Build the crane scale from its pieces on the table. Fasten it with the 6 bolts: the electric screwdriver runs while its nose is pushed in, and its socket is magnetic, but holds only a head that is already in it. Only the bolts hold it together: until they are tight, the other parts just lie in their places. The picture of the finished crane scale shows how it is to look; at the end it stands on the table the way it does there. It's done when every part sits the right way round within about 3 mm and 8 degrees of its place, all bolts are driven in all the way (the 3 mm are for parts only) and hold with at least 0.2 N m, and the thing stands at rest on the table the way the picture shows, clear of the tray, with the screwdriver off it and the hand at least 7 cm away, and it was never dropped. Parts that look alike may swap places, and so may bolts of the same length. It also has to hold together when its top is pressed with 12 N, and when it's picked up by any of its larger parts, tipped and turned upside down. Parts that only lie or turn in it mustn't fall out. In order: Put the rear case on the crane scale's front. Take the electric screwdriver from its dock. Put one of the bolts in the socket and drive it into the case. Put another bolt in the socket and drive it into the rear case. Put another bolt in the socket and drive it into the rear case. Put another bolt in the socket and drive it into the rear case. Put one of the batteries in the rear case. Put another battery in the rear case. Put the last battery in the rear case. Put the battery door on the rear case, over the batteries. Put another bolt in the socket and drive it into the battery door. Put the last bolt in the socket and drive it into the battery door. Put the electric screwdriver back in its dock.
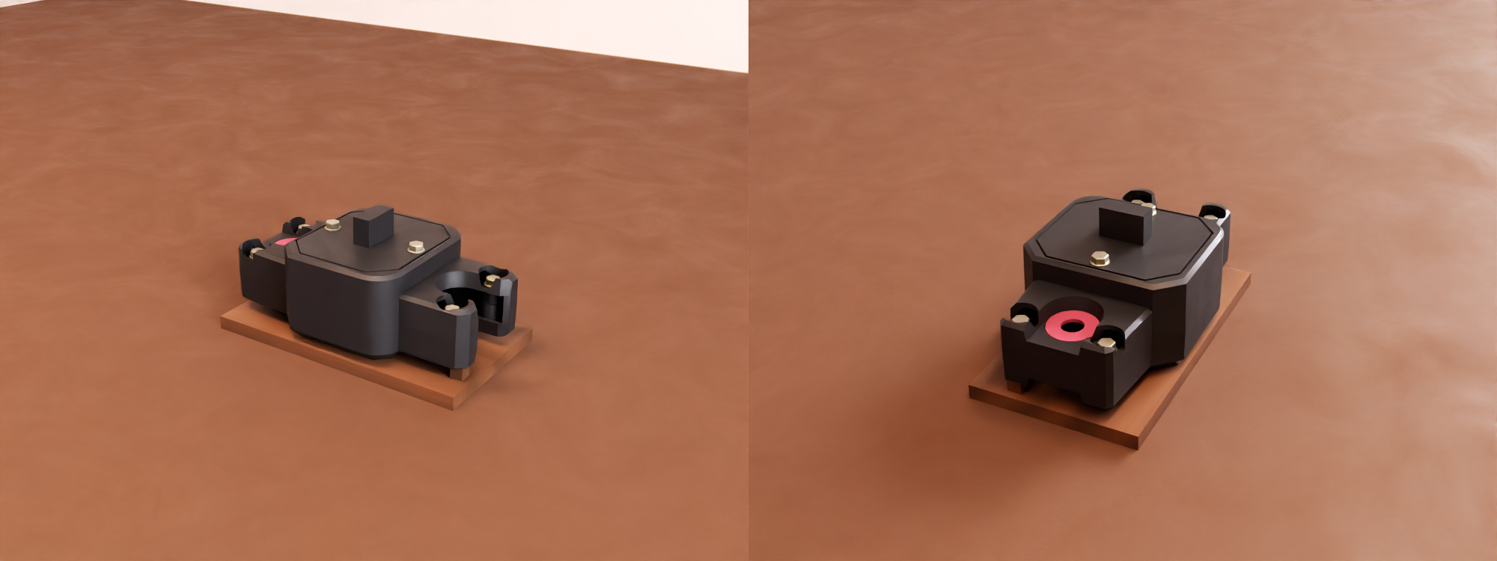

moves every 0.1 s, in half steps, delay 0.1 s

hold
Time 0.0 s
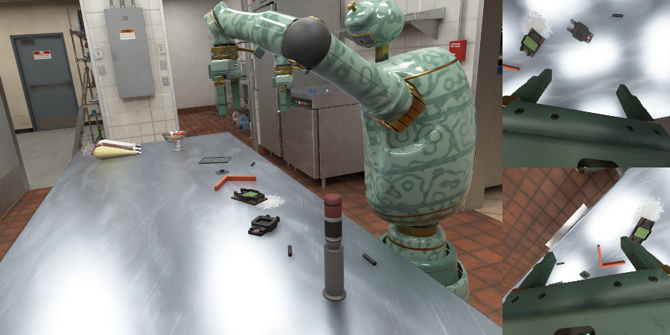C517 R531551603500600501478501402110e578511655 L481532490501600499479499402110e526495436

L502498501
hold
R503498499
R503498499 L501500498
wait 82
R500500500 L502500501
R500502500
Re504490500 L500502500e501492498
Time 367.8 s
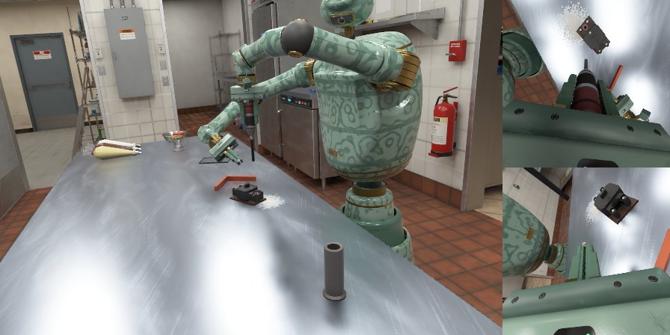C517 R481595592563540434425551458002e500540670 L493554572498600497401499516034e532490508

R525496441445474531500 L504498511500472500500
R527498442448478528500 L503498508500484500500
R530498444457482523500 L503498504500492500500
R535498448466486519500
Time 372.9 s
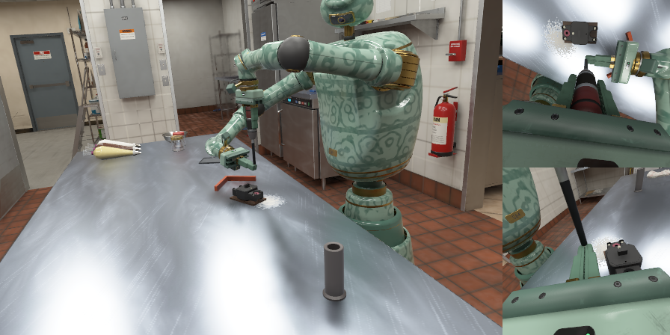C517 R495593569570524433431499428001e500551658 L496558573496600499449499586034e529500507

L502500501501574498500
L502500501500544500500
hold
hold
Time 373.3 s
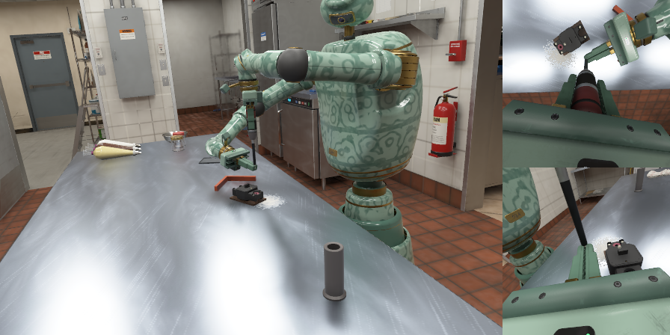C517 R496594569570524433431499428001e500551658 L497558573497600501496499600034e528507506

hold
hold
hold
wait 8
R500498500500500500515
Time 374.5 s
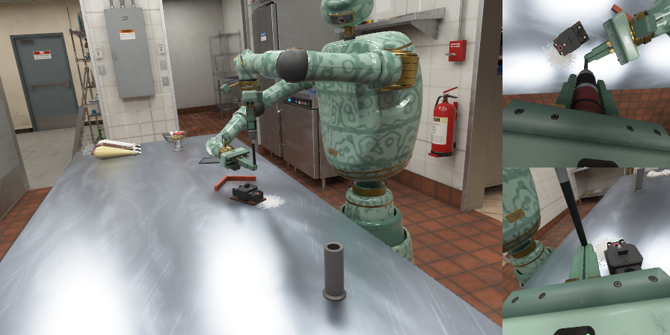C517 R496594569570524433431499428001e500551658 L497558573497600501497499600034e528507506

hold
R502500501500500500508
L500492500
R503502499500500500520 L502488501
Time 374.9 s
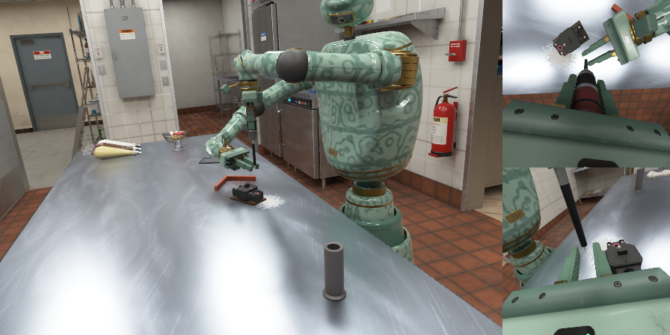C517 R496594570570524433431499428023e500551658 L497558573497600501497499600034e528507506

R499504497 L502486501
R498506495502500501521 L503486499
R495508484504500504500 L503488499
R487508469509500509514
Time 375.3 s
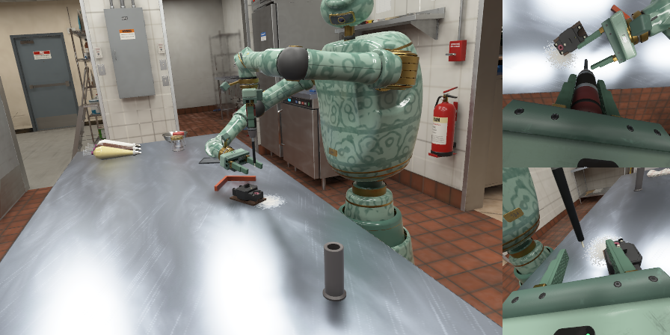C517 R495595569570525433431499428064e500552657 L497556573497600501497499600034e528506506

R480510454512500513500 L497496496
R475514443514500516506 L491498491
R477522444514500516500 L483500480
R480530454512500513500 L473502469
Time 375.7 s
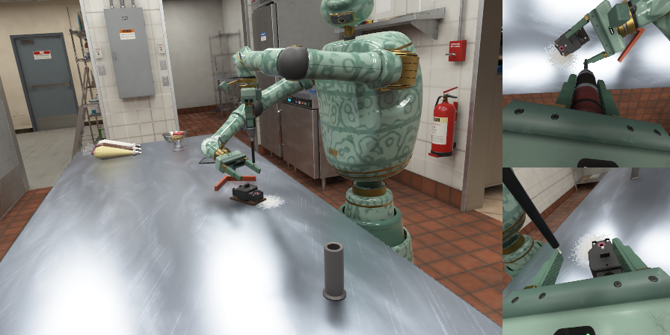C517 R491598558567537436431499427084e498550648 L496556572497600501497499600034e528505506

R487540471507502508500 L466504461
R494548486504502504495 L461510458
R498548495 L465518462
R500540500 L474528471
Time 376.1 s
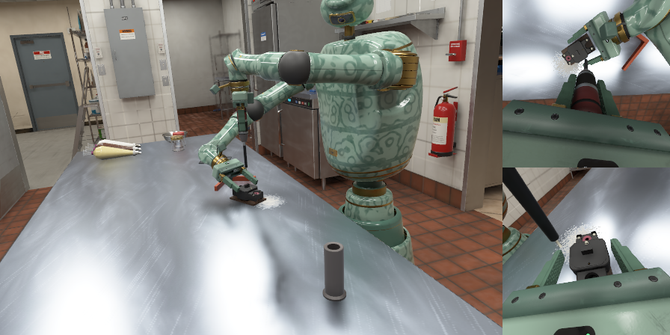C517 R488607553565543437431499428079e498552637 L488558564497600501497499600034e528508503

R502530501 L486536484
R502516501500500500460 L496536494
R500506500500500500460 L501530498
R500502500501500503490 L502520501
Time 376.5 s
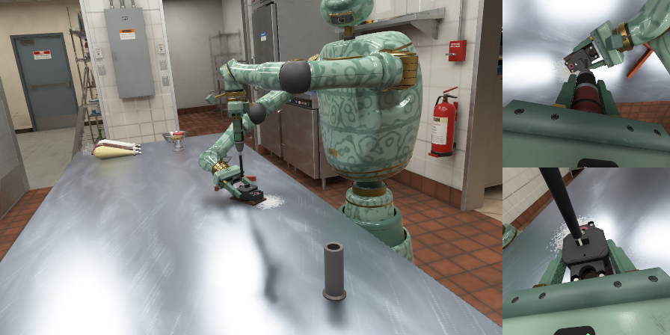C517 R488612553565543437431499428065e500555632 L485566560497600501497499600034e528514502

R500502500501500503490 L500510500
R500502500500500500490
hold
hold
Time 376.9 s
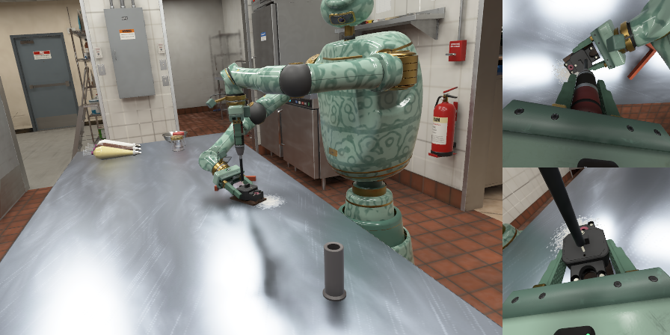C517 R488612553565543437431499428065e500555632 L485568560497600501497499600034e528516501

L500498500
hold
hold
hold
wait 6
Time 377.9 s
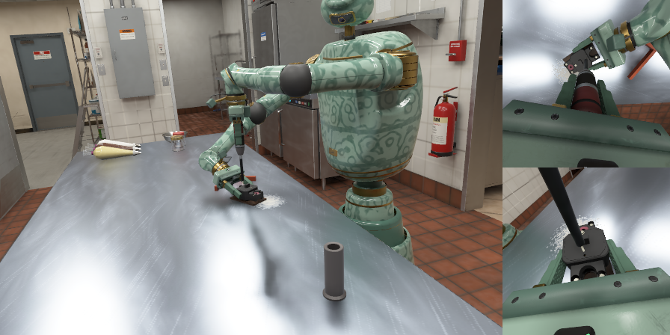C517 R488612553565543437431499428065e500555632 L485568560497600501497499600034e528516501

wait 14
L500498500
L500502500
L501506503
L501510503
L501508503
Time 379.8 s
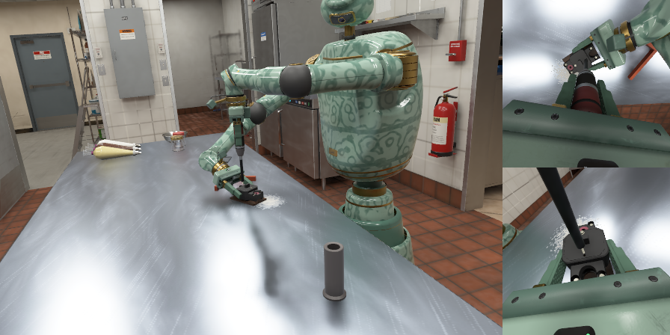C517 R488612553565543437431499428065e500555632 L485569561497600501497499600034e528517502

L500506500
hold
hold
hold
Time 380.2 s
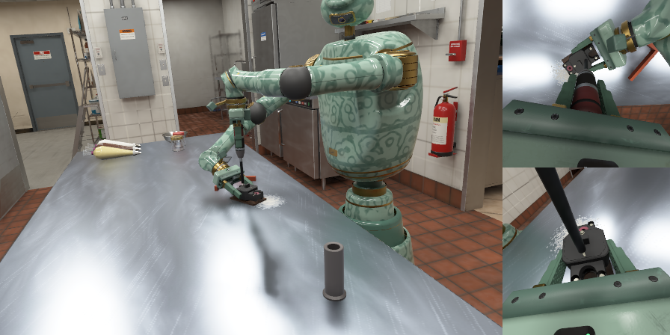C517 R488612553565543437431499428065e500555632 L485571561497600501497499600034e528518502

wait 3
L500502500
L500508500
L502512501
L503510499
L503510499
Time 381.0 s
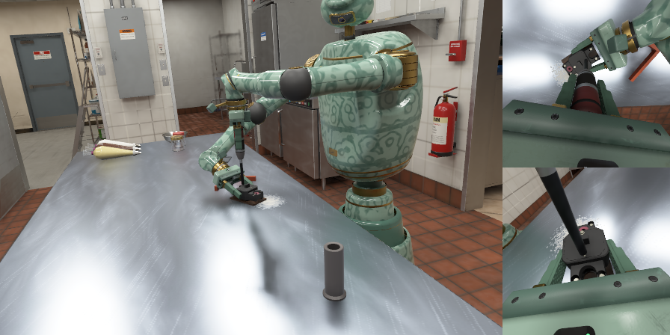C517 R488612553565543437431499428065e500555631 L485572561496600501497499600034e528519502

L501510498501500498500
L500508500
L500508500
hold
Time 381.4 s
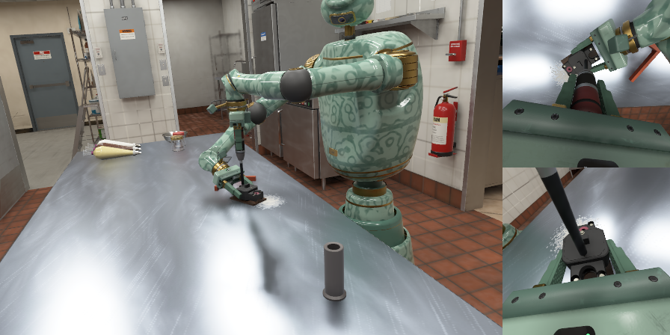C517 R488612553565543437431499428065e500555631 L485573561497600501497499600034e529520502

hold
L502508501
L502510501
hold
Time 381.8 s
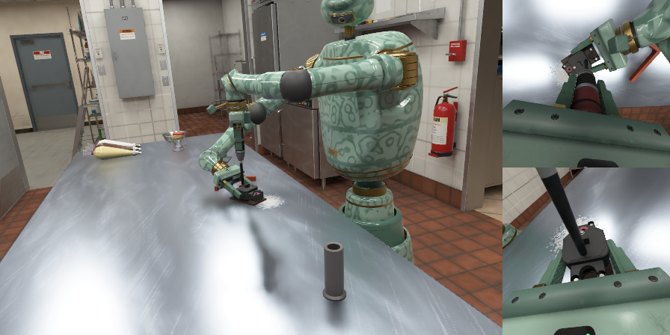C517 R488612553565543437431499428065e500555631 L485573561497600501497499600034e528520502

hold
hold
hold
hold
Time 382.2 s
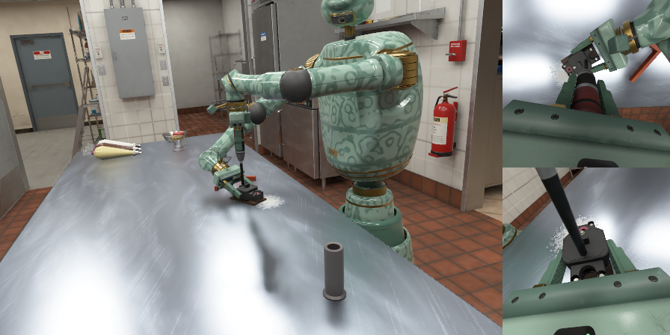C517 R488612553565543437431499428065e500555631 L485573561496600501497499600034e528520502

L501510498
hold
hold
hold
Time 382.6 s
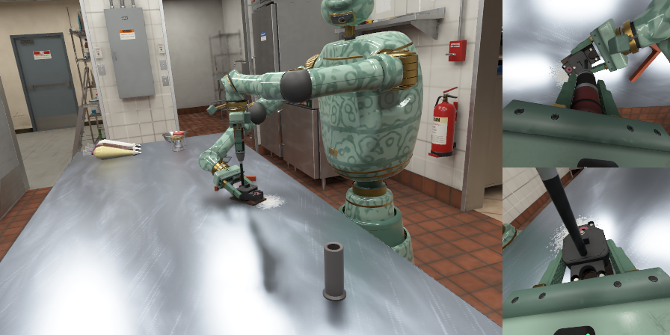C517 R488612553565543437431499428065e500555631 L485573561497600501497499600034e529520502

hold
L502510501
hold
hold
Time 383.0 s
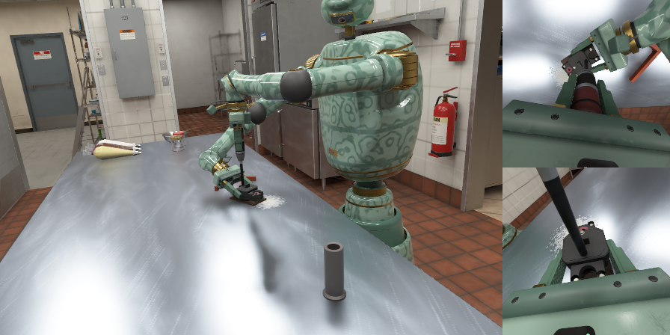C517 R488612553565543437431499428065e500555631 L485573561497600501497499600034e529520502

hold
hold
hold
L502510501
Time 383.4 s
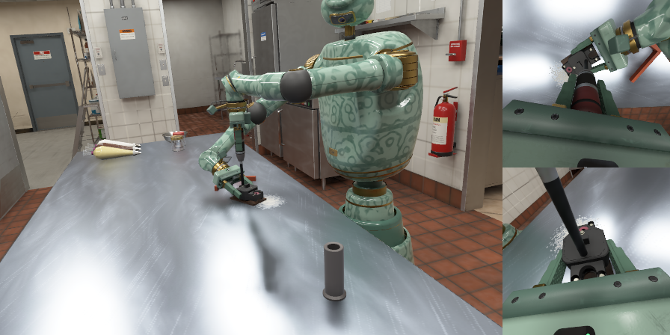C517 R488612553565543437431499428065e500555631 L485574561496600501497499600034e528520502

hold
hold
L501510498
hold
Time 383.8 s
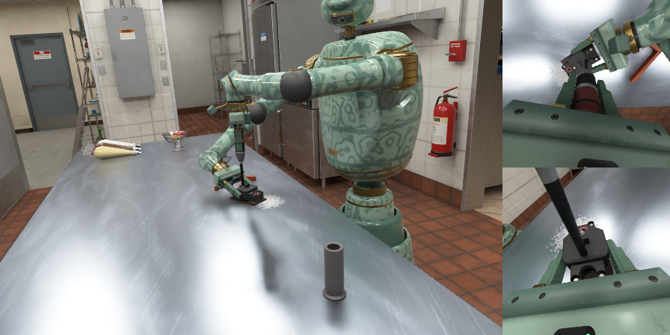C517 R488612553565543437431499428065e500555631 L485574561496600501497499600034e528520502

hold
L502510501
hold
hold
